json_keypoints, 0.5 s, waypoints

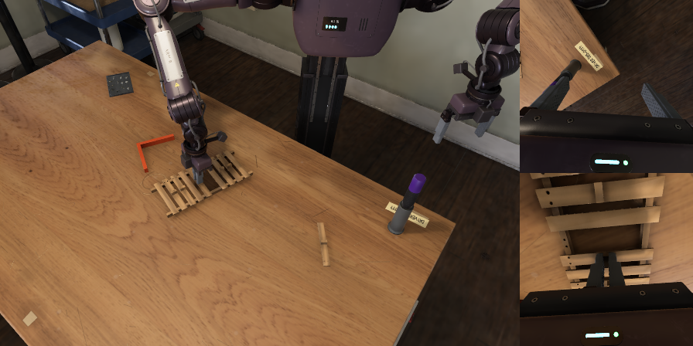R 343 -426 31, 4 -5 -100, 81 59 0, 7. L 400 281 293, 0 -1 -100, -24 97 -1, 110. Base. Camera 1144 -218 964, -66 -1 -75, -2 100 1
{"right": {"points": [339.1, -420.0, 150.6, 332.6, -433.4, 30.8, 354.2, -417.7, 30.8]}, "left": {"points": [399.9, 282.0, 413.3, 384.6, 344.4, 292.9, 415.5, 218.1, 293.7]}, "base": [0.0, 0.0, 0.000]}

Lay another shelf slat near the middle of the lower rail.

{"right": {"points": [339.4, -419.9, 150.4, 327.7, -437.0, 30.5, 359.7, -413.7, 30.6]}, "left": {"points": [400.3, 282.1, 413.2, 385.0, 344.3, 292.7, 415.8, 218.0, 293.7]}}
